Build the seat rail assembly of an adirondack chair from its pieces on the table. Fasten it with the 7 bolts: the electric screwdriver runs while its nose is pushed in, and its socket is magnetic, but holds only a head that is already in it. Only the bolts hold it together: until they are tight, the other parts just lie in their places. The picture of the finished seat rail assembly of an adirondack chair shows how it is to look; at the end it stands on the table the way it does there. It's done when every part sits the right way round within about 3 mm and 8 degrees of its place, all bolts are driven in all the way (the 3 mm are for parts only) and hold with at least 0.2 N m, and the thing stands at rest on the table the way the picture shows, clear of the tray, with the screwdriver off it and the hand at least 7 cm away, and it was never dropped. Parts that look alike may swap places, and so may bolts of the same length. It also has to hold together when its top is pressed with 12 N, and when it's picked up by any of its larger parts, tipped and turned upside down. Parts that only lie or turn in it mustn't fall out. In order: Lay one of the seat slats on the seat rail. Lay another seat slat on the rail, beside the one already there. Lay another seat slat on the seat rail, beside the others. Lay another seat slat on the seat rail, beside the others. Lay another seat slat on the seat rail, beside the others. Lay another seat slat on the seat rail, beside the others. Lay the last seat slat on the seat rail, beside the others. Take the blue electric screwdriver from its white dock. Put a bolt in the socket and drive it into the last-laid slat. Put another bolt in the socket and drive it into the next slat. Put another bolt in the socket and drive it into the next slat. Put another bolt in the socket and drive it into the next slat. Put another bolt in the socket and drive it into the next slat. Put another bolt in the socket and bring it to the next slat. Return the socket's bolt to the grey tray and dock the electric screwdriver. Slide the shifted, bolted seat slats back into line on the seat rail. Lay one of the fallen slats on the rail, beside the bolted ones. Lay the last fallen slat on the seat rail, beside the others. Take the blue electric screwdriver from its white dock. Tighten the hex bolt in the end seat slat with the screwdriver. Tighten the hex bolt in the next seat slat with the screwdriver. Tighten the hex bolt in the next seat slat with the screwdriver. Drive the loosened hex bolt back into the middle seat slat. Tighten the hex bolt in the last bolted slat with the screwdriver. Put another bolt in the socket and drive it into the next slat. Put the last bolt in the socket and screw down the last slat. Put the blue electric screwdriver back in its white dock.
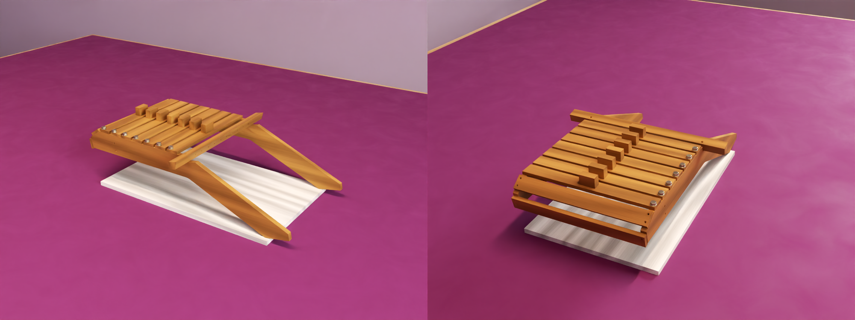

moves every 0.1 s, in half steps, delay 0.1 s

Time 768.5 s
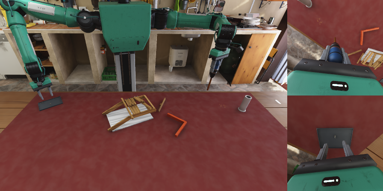C537 R335658458500600501428501430050e311526505 L610602452500600500415499448036e629553543

L599496488
L599496490
L600496492
L599496492
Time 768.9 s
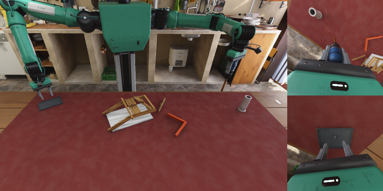C537 R335658458500600501428501430050e311526505 L632602449500600500415499448036e629553543

L600498492e498496477
Re499504503 L603498488
L601500489e498496463
L595500494
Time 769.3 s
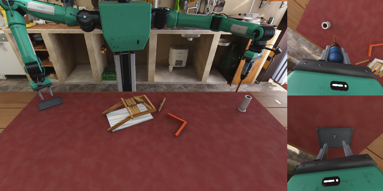C537 R335658458500600501428501430050e311527506 L654604447499600500415500448036e628553537

L582490496
L563494496
L539494497
L519494498
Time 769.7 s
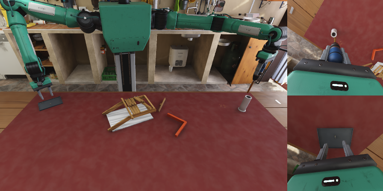C537 R335658458500600501428501430050e311527506 L669603446500600500415500448036e628553531

L508496498
L504496498
L503496501
L501496502
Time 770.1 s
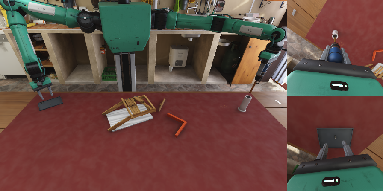C537 R335658458500600501428501430050e311527506 L670603446500600500415500448036e627553529

hold
hold
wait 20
L498502501
L497508499
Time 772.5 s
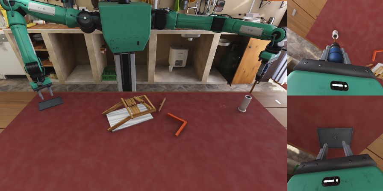C537 R335658458500600501428501430050e311527506 L670603446500600500415500448036e627553529

L498520496
L498532496
L498542496
L499546498
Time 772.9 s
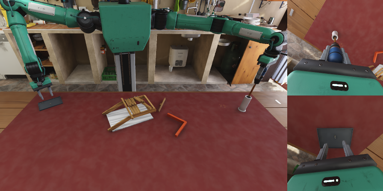C537 R335658458500600501428501430050e311527506 L670611445500600500415500448036e627555528

L497550499
L496552502
L496552502
L499552503
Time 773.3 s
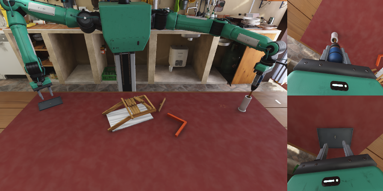C537 R335658458500600501428501430050e311527506 L670623444500600500415500448036e627559527

L499546503
L500536504
L500526504
L500520504
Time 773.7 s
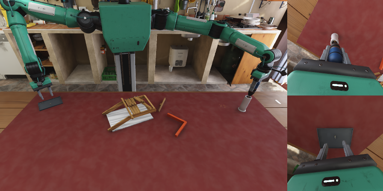C537 R335658458500600501428501430050e311527506 L670632445500600500415500448036e626562526

L499516503
L499514503
L498508501
L498506501
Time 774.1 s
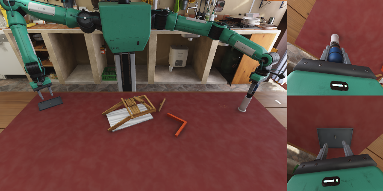C537 R335658458500600501428501430050e311527506 L670636445500600500415500448036e626563526

hold
L497502499
hold
hold
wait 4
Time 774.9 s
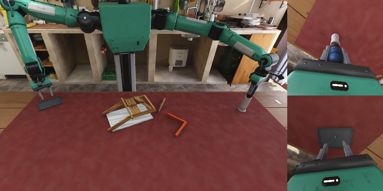C537 R335658458500600501428501430050e311527506 L670636445500600500415500448036e625564525

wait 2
L499502498498500501524
hold
L498500501
R499498503
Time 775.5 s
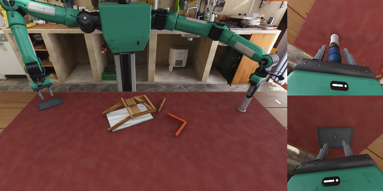C537 R335658458500600501428501430050e311527506 L670637444500600500415500448060e625564525

hold
hold
hold
hold
hold
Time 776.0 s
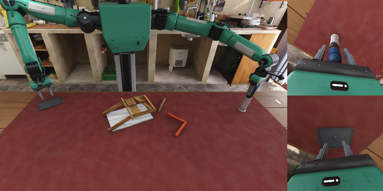C537 R335658458500600501428501430050e311527506 L670637444500600500415500448060e625564525

L499496503
L497488504
L497470504
L496452502
L496434502
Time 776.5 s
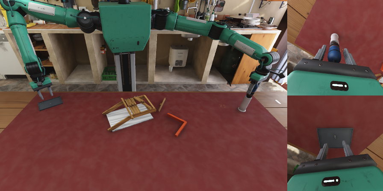C537 R335658458500600501428501430050e311527506 L670631445500600500415500448060e626562527

L496424500
L500424500
L501432502
L502448504
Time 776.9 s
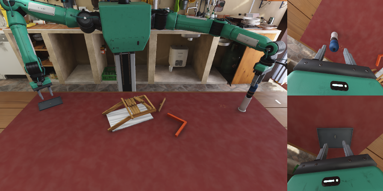C537 R335658458500600501428501430050e311527506 L670616444500600500415500448060e627557528

L500466504
L499484503
hold
hold
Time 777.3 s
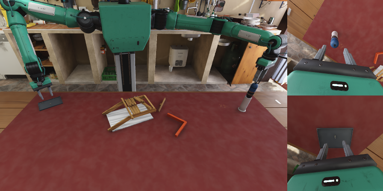C537 R335658458500600501428501430050e311527506 L670612445500600500415500448060e627556528

hold
hold
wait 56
R504498500 L494498501500500500493
R515498499501496497500 L483498502
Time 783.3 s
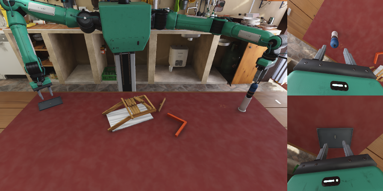C537 R335658458500600501428501430050e311527506 L669612445500600500415500448053e627556528

R532498498502492495500 L467498500498502501492e502492514
R554494496503488492500 L449496500
R576492492504484489500 L427496500499502503493
R592490489505480487500 L407496500
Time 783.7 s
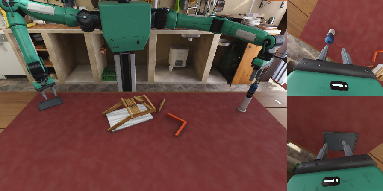C537 R346657457505600503434506425050e311529503 L659612444499600499414499449038e628555533

R604486485504476485500 L395494499498502505496
R605486483503476483500 L395496499
R609488481502476481500 L398502500498502505500
R609488481502476481500 L399506502498502505500
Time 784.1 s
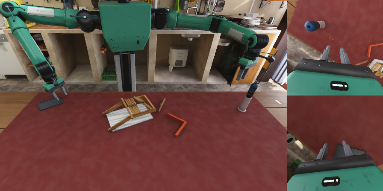C537 R368654453516598507450515415050e310537498 L637612444497600498414496450034e628555538

R608488484503478483480 L399510502498502505500
R607484486500478482500 L397512499498502505500
R605482487499476480500 L396516497498502505500
R603482488499478480500 L395520499498502505500e498504487
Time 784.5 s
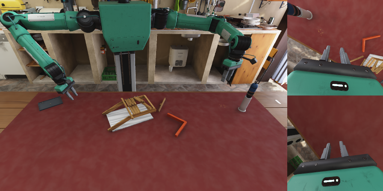C537 R391651449527595512468521408030e312550489 L616615443494600496413493451034e628557538

R608484488499478480500 L397524503498502505500
R610486485498478481500 L399526502497504504500
R612488484498478481500 L398528500497504504500
R607486486498478481500 L398522500498502505500
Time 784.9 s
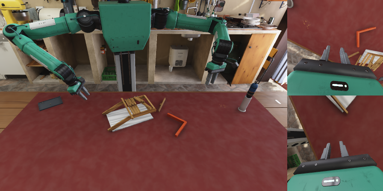C537 R414648446538591517486523404030e317565478 L594621443491599495412490453034e628559535

R608484488497478479500 L398520500498502505500
R606486485494480478500e546562440 L401518501497502504500e492512460
R608488484494480478500 L397522503497502504500
R606488480494480478500 L396524506498502505500
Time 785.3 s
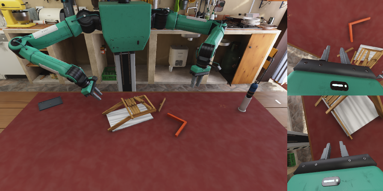C537 R437646443548585521505521402030e327578466 L572625443488599493412487455034e626562527

R605486483494480478500 L398526505498502505500
R608484485494482478500 L398526500498502505500
R609484487492482479500 L400522499497502504500e476524436
R608488484491482478500e574548451 L400520499497502504500
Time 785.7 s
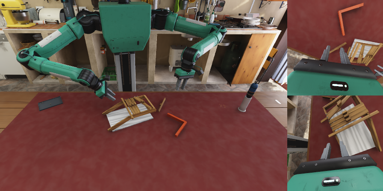C537 R460643439557578525522515403030e341591454 L551631443485599492412483456034e622568515

R603490484491482478500 L398518500497502504500
R599488484492484479500 L396522501497504504500
R587492487491486482500 L397528503497504504500
R570498488492490484500 L402530503498502505500
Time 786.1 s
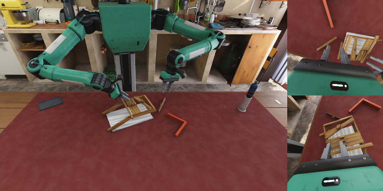C537 R481641435565571528535505407030e356599446 L529636443483598491411480458034e614574501

R549506492494494487500 L413530504
R529514495497496493500 L433532504
R515514499 L453532503498502501500
R507508501 L470530503
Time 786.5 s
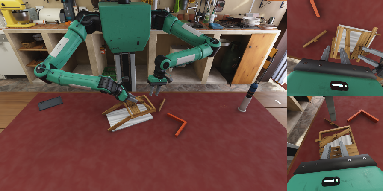C537 R489644434568567529539501408030e363603445 L514643443481598491411479459034e606582492

R504502503 L486522502499500503500
R501502502 L496512502
R499504503 L501506502
L501504502
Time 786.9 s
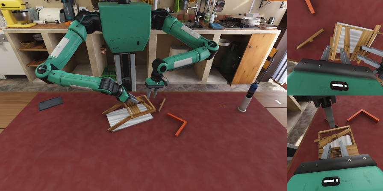C537 R489645434568567529539501408030e363604445 L512647444480597491412478459034e605584492

hold
R500500500
hold
hold
